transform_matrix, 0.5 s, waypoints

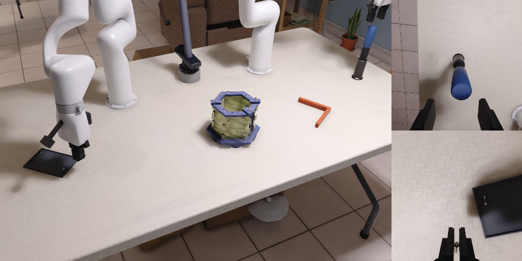R 395 -550 833, 13 -7 -99, -85 -51 -8, 6. L 305 697 1045, 0 0 -100, 10 -99 0, 56. Camera 1307 -567 1572, -72 33 -62, 42 91 0
right matrix: 0.501 -0.855 0.135 0.395 -0.855 -0.513 -0.074 -0.550 0.132 -0.078 -0.988 0.833; gripper: 0.006
left matrix: 0.995 0.101 -0.001 0.305 0.101 -0.995 0.000 0.697 -0.001 0.000 -1.000 1.045; gripper: 0.056

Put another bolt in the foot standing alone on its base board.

right matrix: 0.552 -0.700 0.453 0.469 -0.706 -0.682 -0.194 -0.426 0.445 -0.213 -0.870 0.870; gripper: 0.000
left matrix: 0.995 0.101 -0.001 0.305 0.101 -0.995 0.001 0.697 0.000 -0.001 -1.000 1.045
